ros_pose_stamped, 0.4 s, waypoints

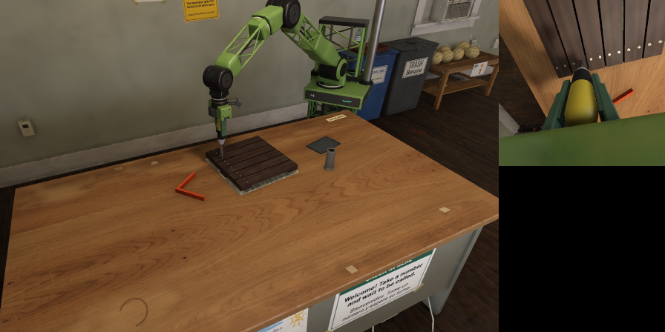R 1036 -209 168, 0 0 -100, 51 86 0, 33. Base. Camera 2145 478 876, -74 -37 -56, -44 90 -1
pose: {position: {x: 1.0361, y: -0.2092, z: 0.1676}, orientation: {x: -0.266, y: -0.964, z: 0.001, w: 0.000}}
gripper: {position: 0.0331}
base: {forward: 0.0000, left: 0.0000, turn_left: 0.000}

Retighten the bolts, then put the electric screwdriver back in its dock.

pose: {position: {x: 1.0360, y: -0.2101, z: 0.1704}, orientation: {x: -0.266, y: -0.964, z: 0.003, w: 0.001}}
gripper: {position: 0.0003}
